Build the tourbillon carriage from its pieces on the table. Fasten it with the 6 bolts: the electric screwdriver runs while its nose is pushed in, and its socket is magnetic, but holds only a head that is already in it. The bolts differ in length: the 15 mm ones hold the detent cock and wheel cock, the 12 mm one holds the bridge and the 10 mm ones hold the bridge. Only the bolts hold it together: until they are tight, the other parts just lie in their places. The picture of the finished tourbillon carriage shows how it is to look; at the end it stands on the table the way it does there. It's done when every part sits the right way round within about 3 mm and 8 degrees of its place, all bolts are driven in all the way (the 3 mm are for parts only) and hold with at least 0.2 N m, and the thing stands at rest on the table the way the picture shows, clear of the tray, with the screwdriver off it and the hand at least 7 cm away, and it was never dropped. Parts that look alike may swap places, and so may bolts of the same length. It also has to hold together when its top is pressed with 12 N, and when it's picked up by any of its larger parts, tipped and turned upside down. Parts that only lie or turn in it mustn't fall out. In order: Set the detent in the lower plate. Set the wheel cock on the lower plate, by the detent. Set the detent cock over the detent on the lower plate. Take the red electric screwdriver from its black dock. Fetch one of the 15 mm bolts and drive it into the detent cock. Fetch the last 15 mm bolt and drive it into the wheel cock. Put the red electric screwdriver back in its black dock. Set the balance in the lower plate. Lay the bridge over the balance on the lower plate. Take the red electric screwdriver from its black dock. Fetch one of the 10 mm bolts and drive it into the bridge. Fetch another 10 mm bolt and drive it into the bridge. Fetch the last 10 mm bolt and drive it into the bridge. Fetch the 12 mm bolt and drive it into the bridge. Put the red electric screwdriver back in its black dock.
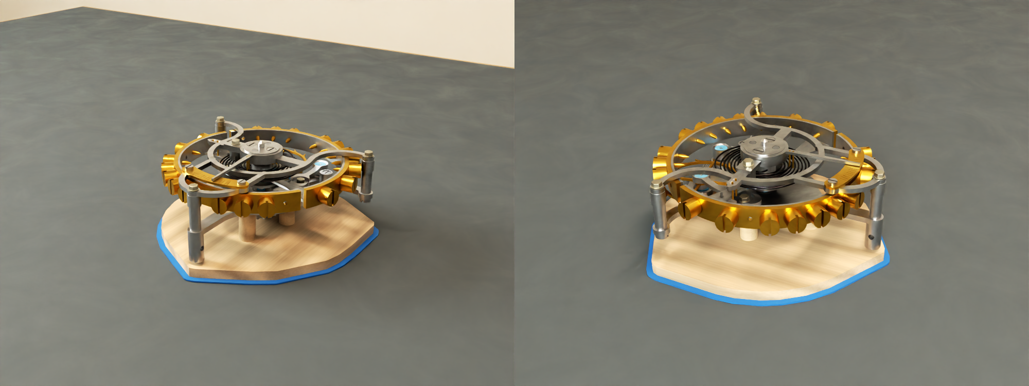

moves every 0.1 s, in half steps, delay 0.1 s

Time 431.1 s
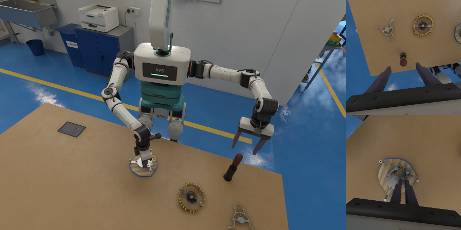C544 R478730388501600500539500408011e429657445 L597674380500600499406500533088e608622453

R499500502
hold
R500502500
R501502498
hold
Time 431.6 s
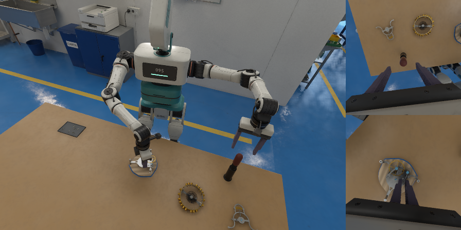C544 R477730388501600500539500408011e429657445 L597674380500600499406500533088e608622453

R500500500
hold
R500502500
hold
R500502500
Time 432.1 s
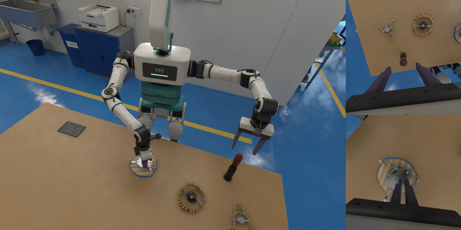C544 R477731388501600500539500408011e429657445 L597674380500600499406500533088e608622453

R500502500
R500504500
hold
R500502500
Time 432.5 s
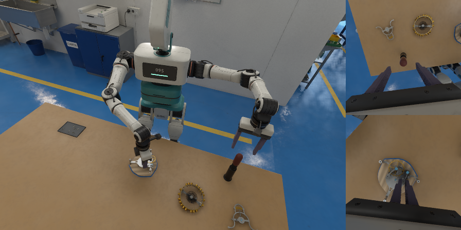C544 R477731388501600500539500408011e429658445 L597674380500600499406500533088e608622453

R500504500
hold
R500504500
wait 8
R500502500
R500502500500500500514
R500502500500500500507
hold
hold
hold
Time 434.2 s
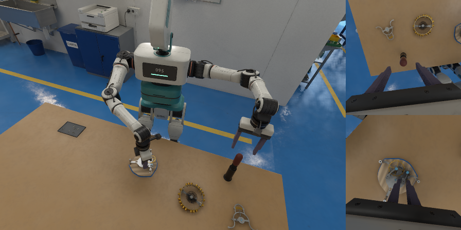C544 R477732388501600500539500408024e429658445 L597674380500600499406500533088e608622453

hold
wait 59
R500496500
R500480500
R499458502 L500502500
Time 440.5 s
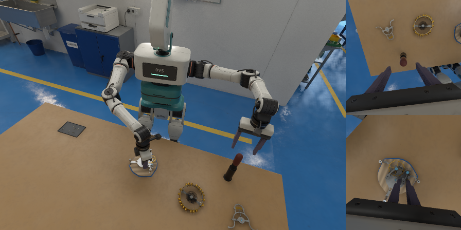C544 R477731388501600500539500408018e429657445 L597675380500600499406500533088e608622453

R496438502 L500514500
R488428504 L500530500
R467434520 L501532498
R441448534 L500524500e500502500
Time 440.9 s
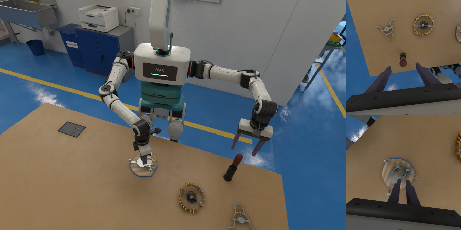C544 R476717389501600500540499408018e422650445 L597679380500600499406500533088e609624453

R422464543 L498516499
R414478548 L498508499
R411486549
R410492550 L500502500
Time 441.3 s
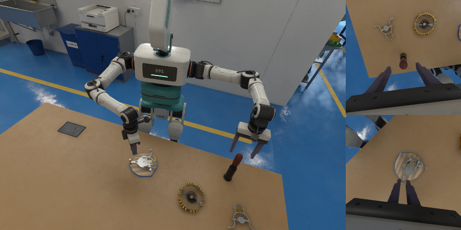C544 R458710398501600499539499408018e400650451 L597682379499600499406500533088e609624453

R410494550
R413494550
R413494550
R412494552
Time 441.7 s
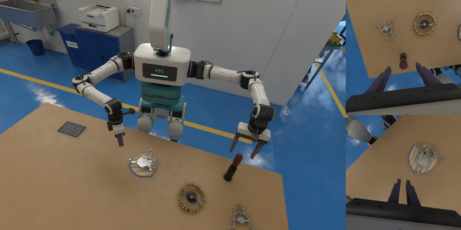C544 R439708409501600499540499408018e382649464 L597682379499600499406500533088e609624453

R413494550
R415494546
R423494542
R436494536
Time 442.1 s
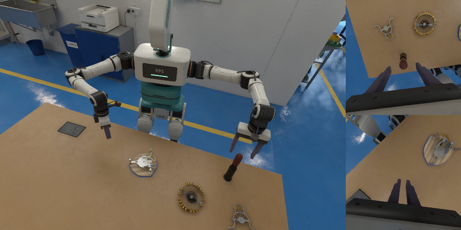C544 R420706420501600499539499408018e369649479 L597682379499600499406500533088e609624453

R449496530
R460498523
R477498511
hold
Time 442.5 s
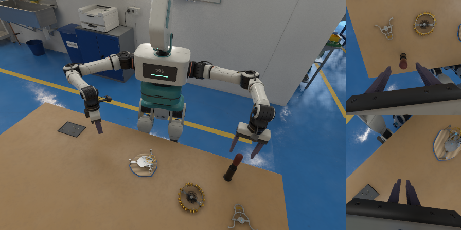C544 R410706426501600500540499408018e365648486 L597682379499600499406500533088e609624453

R500500500
hold
hold
hold
hold
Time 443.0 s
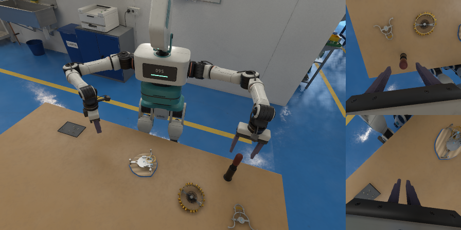C544 R409705426501600500539500408018e365648486 L597682379500600499406500533088e609624453

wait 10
L500502500500500500472
L500510500
L500522500
L500534500
L502542501
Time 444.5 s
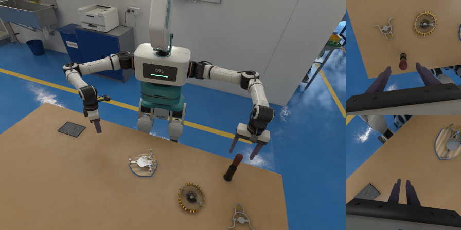C544 R409705426501600500539500408018e365648486 L596685379500600499406500533078e610625453

L502546501
L500544500500500500500
L500540500
L500536500
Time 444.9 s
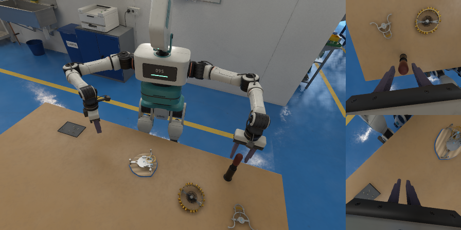C544 R409705426501600500539500408018e365648486 L597695379500600500406500533060e611629453

L500532500
L500526500
L500520500
L500514500
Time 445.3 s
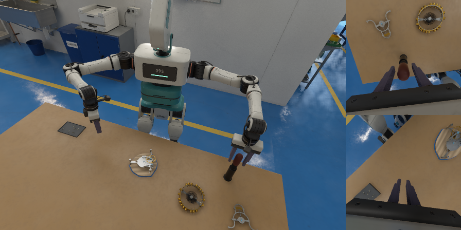C544 R409705426501600500539500408018e365648486 L597702380500600500406500533060e611631453

L500508500
hold
hold
L500500500500500500460
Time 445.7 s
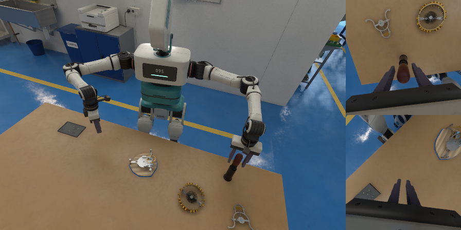C544 R409705426501600500539500408018e365648486 L597703379500600499406500533060e611631453

L500500500500500500460
L500500500500500500460
L500500500500500500460
L500500500500500500490
L500500500500500500490
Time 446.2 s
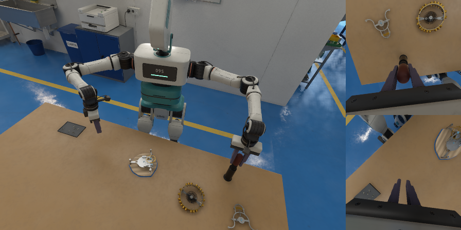C544 R409705426501600500539500408018e365648486 L597703380500600500406500533035e611631453

L500500500500500500490
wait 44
R499500502500502500500 L500498500
R487506506500514500500 L500482500
R472512511500532500503 L500460500
R466512514501544498500 L497430501
R468510513499552497500 L497412501
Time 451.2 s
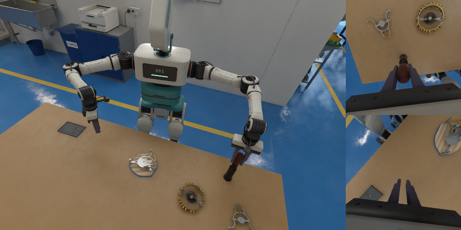C544 R405707428501600500524500403018e363648491 L597698380500600500406500533035e611629454

R472510511499556497500 L498406499e486462496
R474510512501554498494 L498408499
R474510512501554498500 L494420506
R475510510499554497492 L484434514
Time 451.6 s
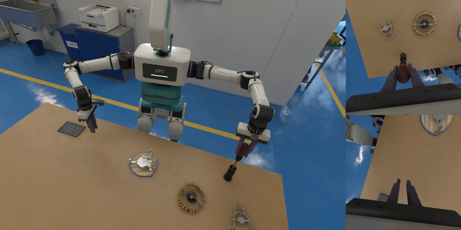C544 R400709430502600500487500401021e361649495 L596680379499600499406500533035e609623453

R475510510500554496500 L468454529
R474510512502554497504 L448474546
R474508512502554497500 L445494551
R475508510502554497500 L447504547
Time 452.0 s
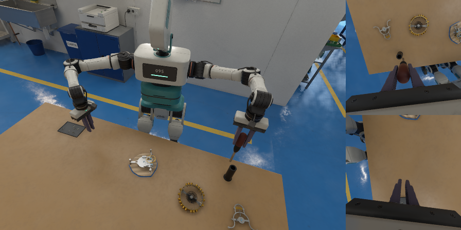C544 R394711432505600499448502415013e360649501 L589670386500600499406500533035e610620456

R473510509504554498500 L455508538
R473510509504554498497 L466508528
R475510510502554497500 L481504516
R474510512502554497494 L493500507
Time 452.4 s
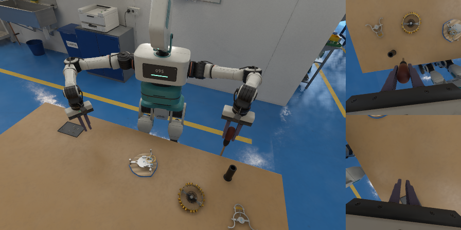C544 R388714435507600499415506448015e358648507 L579671395500600499406500533035e613621460

R472510511504554498500
R473510509504554498500 L500500500
R475510510504554498500
R475508510504554498500
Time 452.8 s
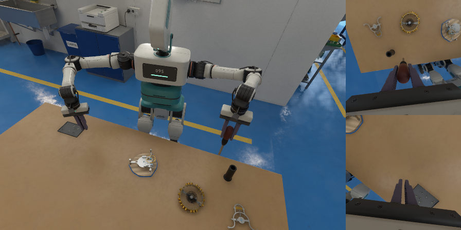C544 R382716437509600498401508488009e357648512 L579672395500600500406500533035e614621460

R474510512505554496500
R474512512505554496500
R475510510504554498500
R475510510505554496500
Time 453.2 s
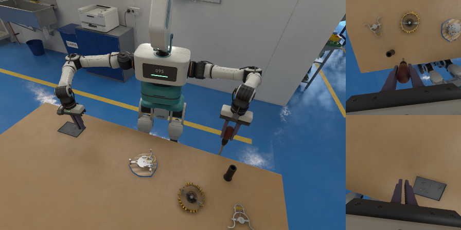C544 R376718439511599498405511530009e357647516 L579672395500600500406500533035e614621460

R475512510507554497500
R473512509507554497500
R473512509507554497500
R474512512507554497500
